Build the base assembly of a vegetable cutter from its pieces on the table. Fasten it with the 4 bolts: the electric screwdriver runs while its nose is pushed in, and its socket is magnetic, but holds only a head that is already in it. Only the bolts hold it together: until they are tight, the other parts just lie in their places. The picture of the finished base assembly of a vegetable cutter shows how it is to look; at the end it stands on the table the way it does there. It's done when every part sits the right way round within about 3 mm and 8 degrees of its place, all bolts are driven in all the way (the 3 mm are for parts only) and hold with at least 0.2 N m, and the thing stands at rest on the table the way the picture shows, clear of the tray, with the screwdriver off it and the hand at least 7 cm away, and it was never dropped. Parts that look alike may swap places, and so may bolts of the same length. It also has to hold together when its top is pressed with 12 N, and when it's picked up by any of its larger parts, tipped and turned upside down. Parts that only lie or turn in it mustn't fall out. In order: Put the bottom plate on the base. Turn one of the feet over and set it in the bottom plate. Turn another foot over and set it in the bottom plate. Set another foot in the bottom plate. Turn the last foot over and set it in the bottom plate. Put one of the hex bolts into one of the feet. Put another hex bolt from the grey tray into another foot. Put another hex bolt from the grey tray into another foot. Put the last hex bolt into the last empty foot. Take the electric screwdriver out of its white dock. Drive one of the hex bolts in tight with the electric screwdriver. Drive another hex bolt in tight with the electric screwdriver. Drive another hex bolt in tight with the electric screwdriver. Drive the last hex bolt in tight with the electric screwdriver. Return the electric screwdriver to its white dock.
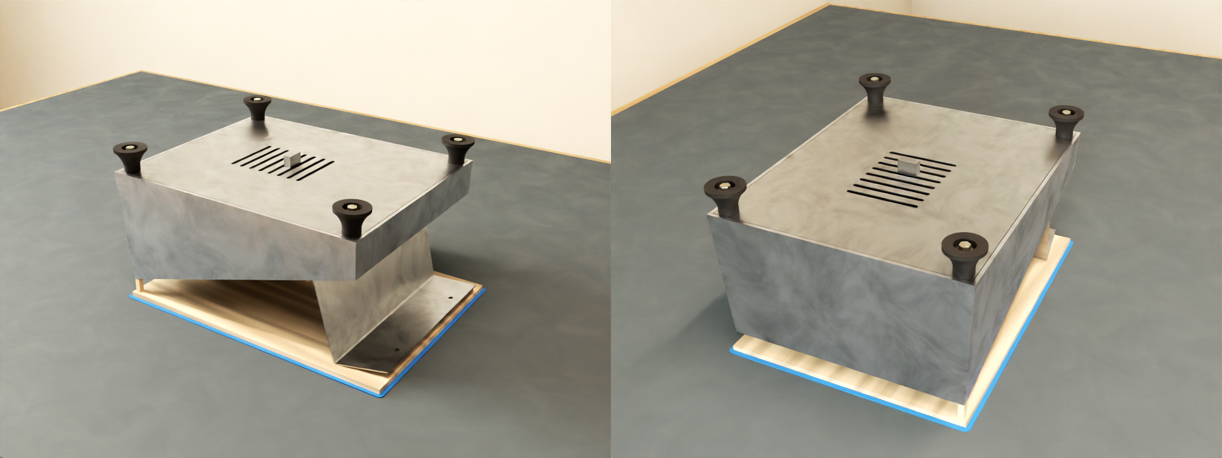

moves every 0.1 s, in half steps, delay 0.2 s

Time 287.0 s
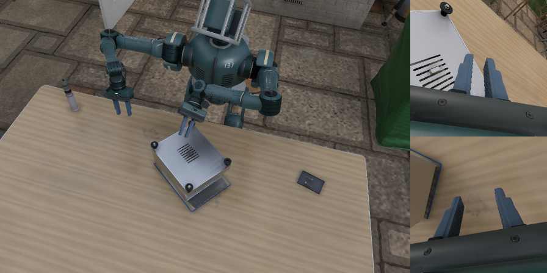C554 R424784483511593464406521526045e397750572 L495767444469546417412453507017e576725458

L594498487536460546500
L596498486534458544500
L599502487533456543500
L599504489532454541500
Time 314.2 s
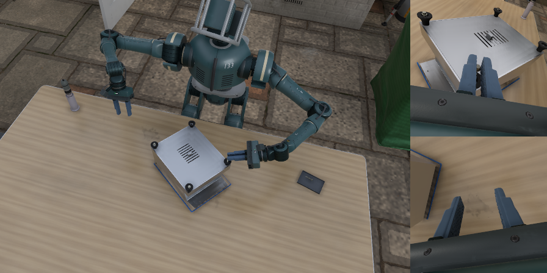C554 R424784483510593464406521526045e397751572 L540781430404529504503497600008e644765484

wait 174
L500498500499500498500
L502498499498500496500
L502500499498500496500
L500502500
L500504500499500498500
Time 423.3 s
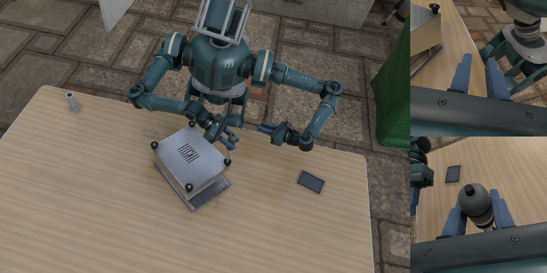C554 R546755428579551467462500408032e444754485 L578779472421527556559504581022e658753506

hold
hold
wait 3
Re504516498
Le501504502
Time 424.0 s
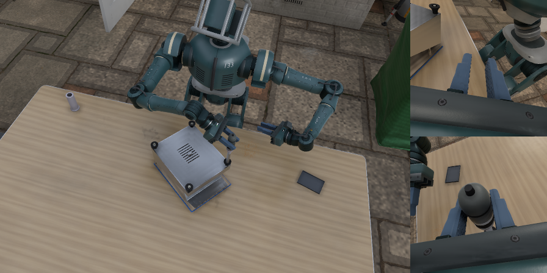C554 R546755428579551467462500408032e444754485 L578779472421527556559504581022e658753506

R501516497
hold
hold
hold
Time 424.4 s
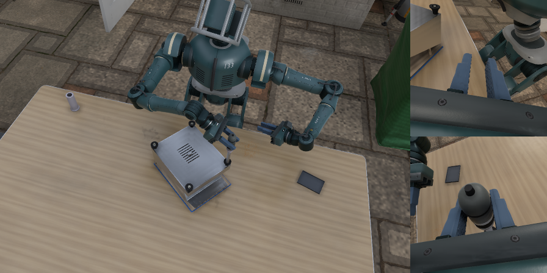C554 R546755428579551467462500408032e444755485 L578779472421527556559504581022e658753506

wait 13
R501510497
R501496497
R498476496
R491460493501502502500
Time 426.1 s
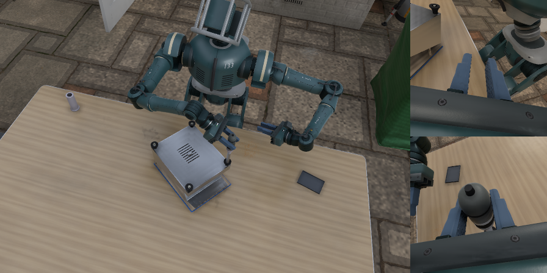C554 R546755428579551467462500408032e444754485 L578779472421527556559504581022e658753506

R473444481498506501500
R450454462498514501500
R431466442500520500500
R419476436500520500500
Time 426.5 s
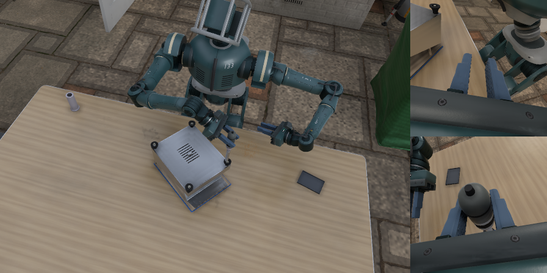C554 R543747425578552465459500409032e444749485 L578779472421527556559504581022e658753506

R413484432500520500500
R415492431500522500500
R419498430500522500500
R418506428500522500500
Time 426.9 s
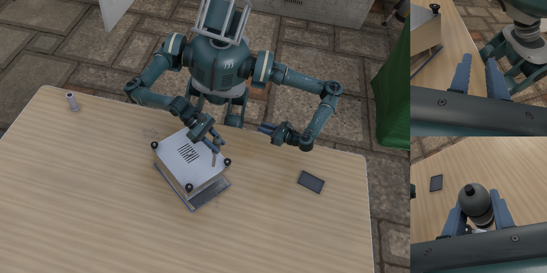C554 R526743411572552454446501416032e440746486 L578779472421527556559504581022e658753506

R425516434500520500500
R441524451498514501500
R461528469498508501500
R481528486500504500500
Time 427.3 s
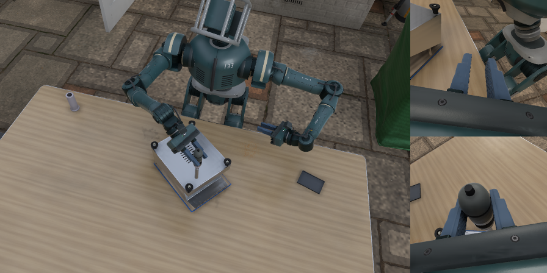C554 R509745397564552444434501425032e439747487 L578779472421527556559504581022e658753506

R494524496
hold
R501502502
hold
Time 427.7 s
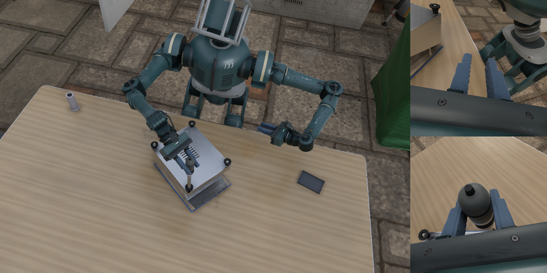C554 R505750394563552442432501427032e438749487 L578779472421527556559504581022e658753506

hold
hold
hold
hold
R500498500
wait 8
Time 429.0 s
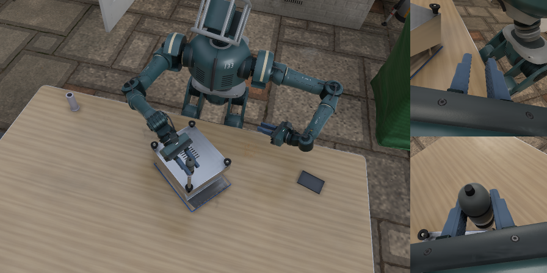C554 R506750394563552442432500427032e438749487 L578779472421527556559504581022e658753506

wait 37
R500502500
R500508500
R500512500
R500512500
R500512500
R499516498
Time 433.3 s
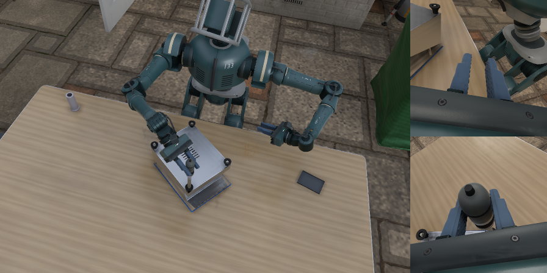C554 R506752394563552442432501427032e438750487 L578779472421527556559504581022e658753506

hold
R499512498
R499514498
R500508500
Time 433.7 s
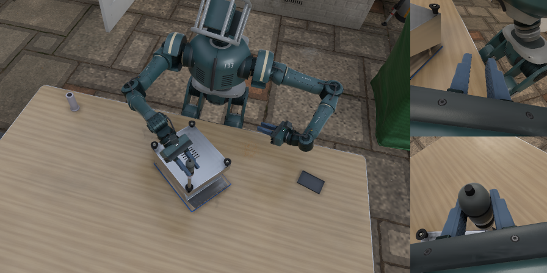C554 R506753394563552442432501427032e438751487 L578779472421527556559504581022e658753506

R500510500
R501512497
R501512497
R501512497
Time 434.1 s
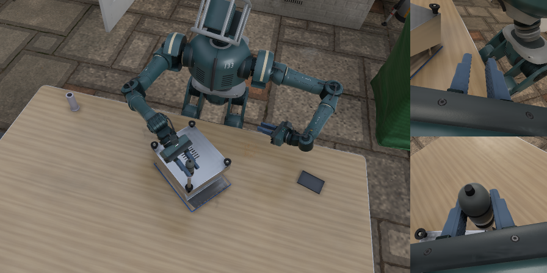C554 R505753394563552442432500427032e437751488 L578779472421527556559504581022e658753506

hold
hold
hold
hold
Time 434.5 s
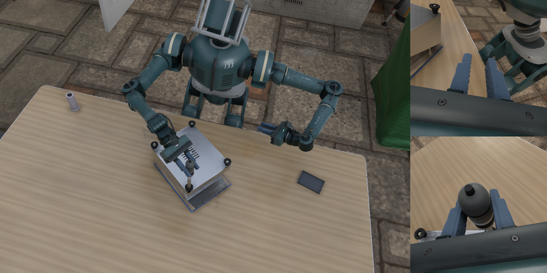C554 R505754394563552442432500427032e438751488 L578779472421527556559504581022e658753506

hold
hold
hold
hold
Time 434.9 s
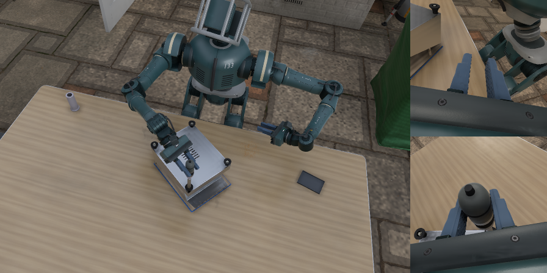C554 R505754394563552442432500427032e438751488 L578779472421527556559504581022e658753506

hold
R500512500
hold
R501514497
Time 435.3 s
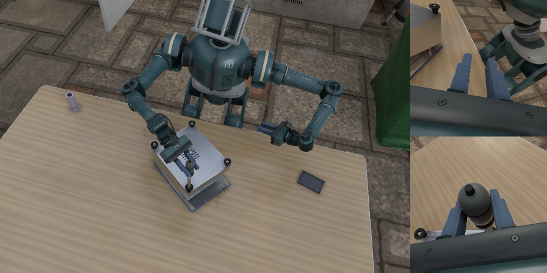C554 R505754394563552442432500427032e437752488 L578779472421527556559504581022e658753506

R501514497
R501514497
R501514497
R501516497
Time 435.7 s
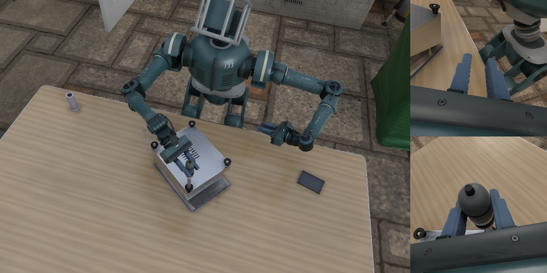C554 R505755394563552442432500427032e437752488 L578779472421527556559504581022e658753506

hold
hold
R501516497
hold
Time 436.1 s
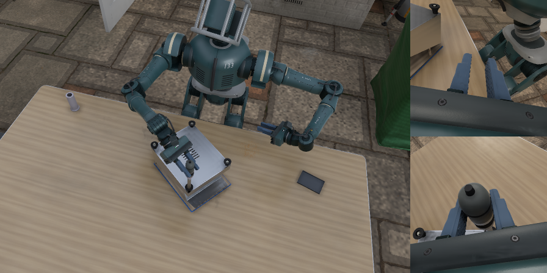C554 R505755394563552442432500427032e437752488 L578779472421527556559504581022e658753506

hold
R501516497
hold
R501516497
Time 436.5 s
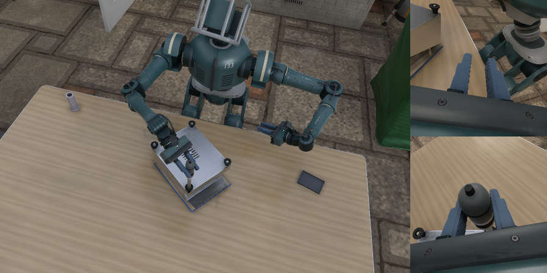C554 R505755394563552442432500427032e437752488 L578779472421527556559504581022e658753506

R501516497
hold
R501516497
R501518497
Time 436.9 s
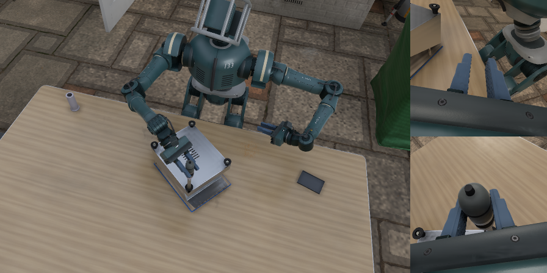C554 R506756394563552442433500426032e437753488 L578779472421527556559504581022e658753506

hold
hold
hold
hold
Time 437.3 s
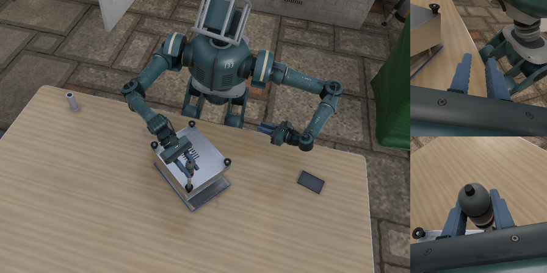C554 R505756394563552442432500427032e437753488 L578779472421527556559504581022e658753506

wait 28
R501512497
R501496497
R497476499
R490462508
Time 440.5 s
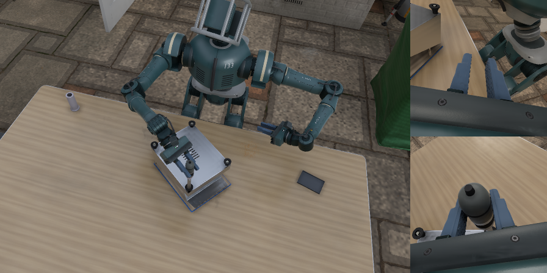C554 R505755394563552442432500427032e437753488 L578779472421527556559504581022e658753506

R478446524
R460452549
R444466564
R435476577
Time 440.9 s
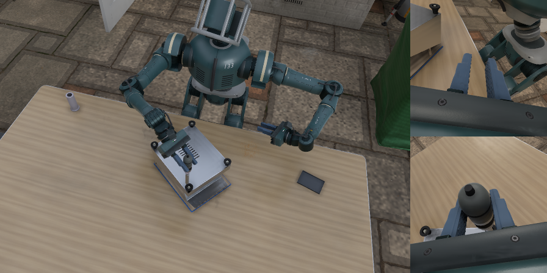C554 R501747399562552442432500427032e433748490 L578779472421527556559504581022e658753506

R434482586
R435490588
R433496589
R431504585
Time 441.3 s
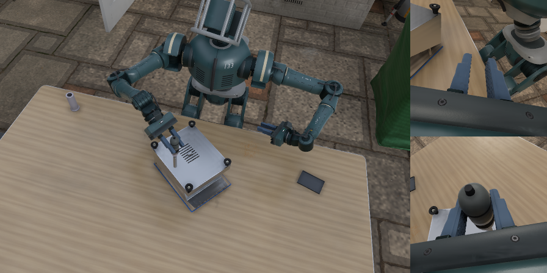C554 R489743414562552442432500427032e421749499 L578779472421527556559504581022e658753506

R431506585
R434508586
R439512582
R451520564
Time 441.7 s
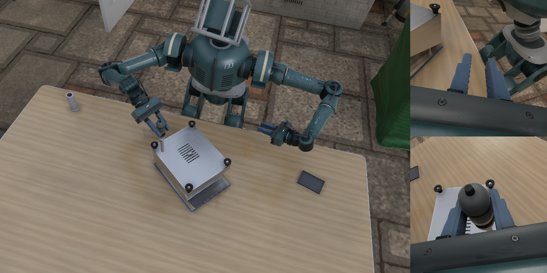C554 R473744434562552442432500427032e404753521 L578779472421527556559504581022e658753506

R466526544
R485528521
R496526506
hold
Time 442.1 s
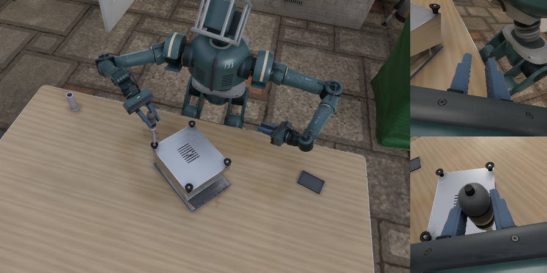C554 R465748444563552442432500427032e399755532 L578779472421527556559504581022e658753506

R500504500
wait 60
R500502500
R500508500
R500512500
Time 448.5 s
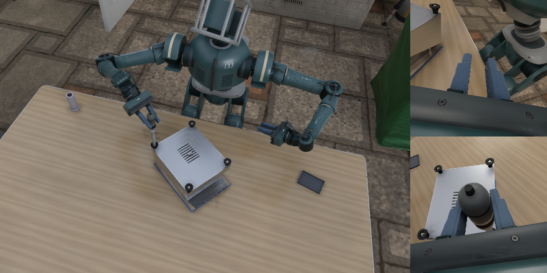C554 R465751444563552442432500427032e399756534 L578779472421527556559504581022e658753506

R500512500
R500510500
R500510500
R500514500
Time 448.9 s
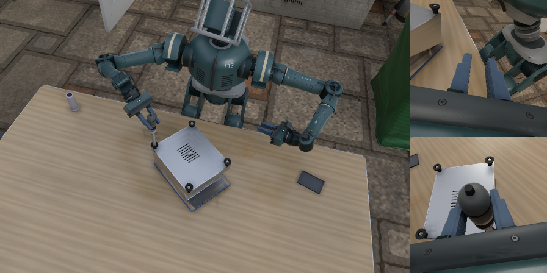C554 R465753444563552442432500427032e399757535 L578779472421527556559504581022e658753506

hold
R500510500500500500500
hold
R501510497
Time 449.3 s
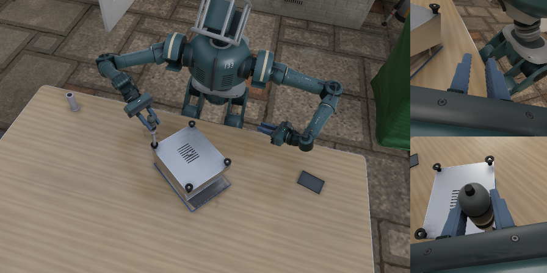C554 R465754444563552442432500427032e399757535 L578779472421527556559504581022e658753506

R501512497
hold
hold
hold
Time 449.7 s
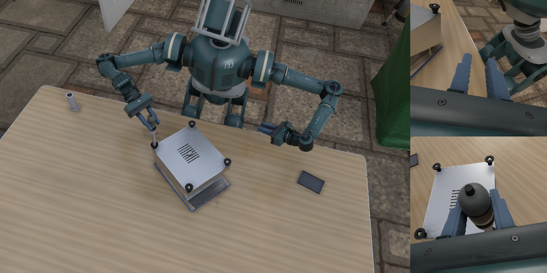C554 R465754444563552442432500427032e398757536 L578779472421527556559504581022e658753506

hold
hold
hold
hold
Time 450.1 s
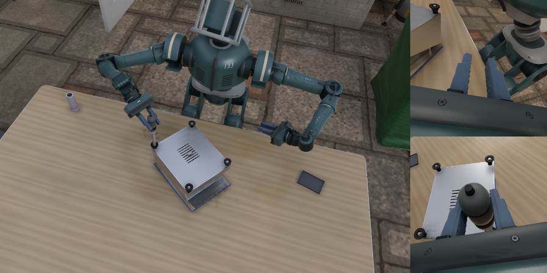C554 R465754444563552442432500427032e398757536 L578779472421527556559504581022e658753506

Re507530491
hold
hold
R499508498
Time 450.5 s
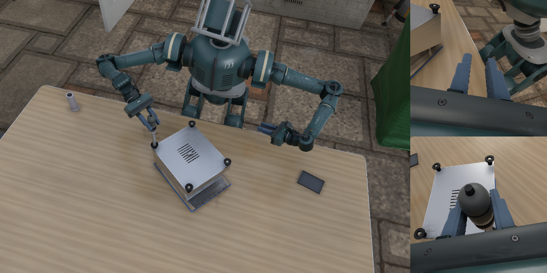C554 R465754444563552442432500427032e399761534 L578779472421527556559504581022e658753506

R499510498
R499512498
R501512497
R501512497
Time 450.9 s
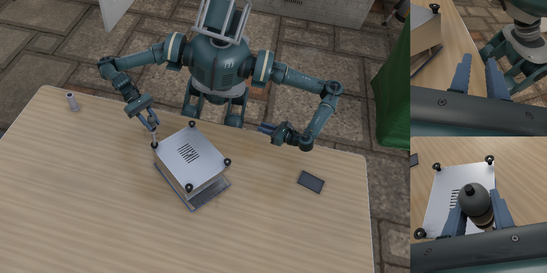C554 R465754444563552442432500427032e399761535 L578779472421527556559504581022e658753506

R502512499
R502512499
R501512497
R501512497
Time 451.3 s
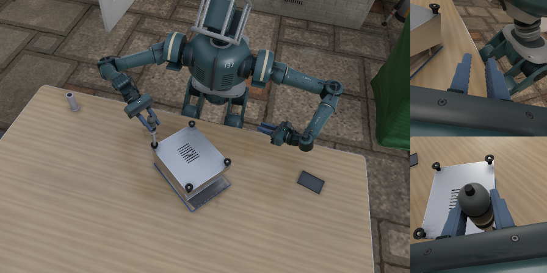C554 R465755444563552442432500427032e399761535 L578779472421527556559504581022e658753506

R501514497
hold
hold
hold
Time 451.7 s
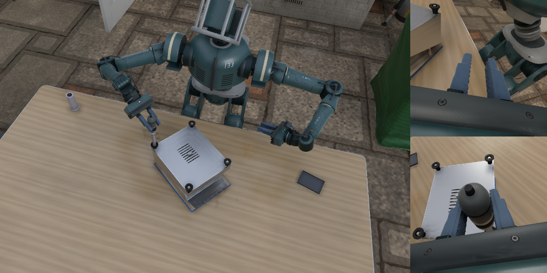C554 R465755444563552442432500427032e399761535 L578779472421527556559504581022e658753506

R501514497
hold
hold
hold
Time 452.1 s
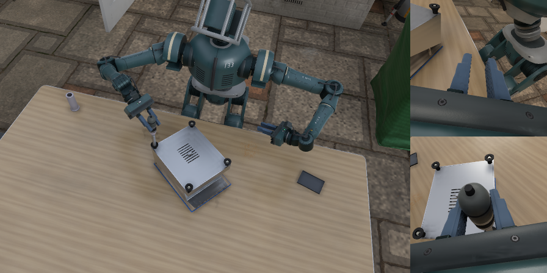C554 R465756444563552442432500427032e399761535 L578779472421527556559504581022e658753506

R501514497
hold
hold
hold
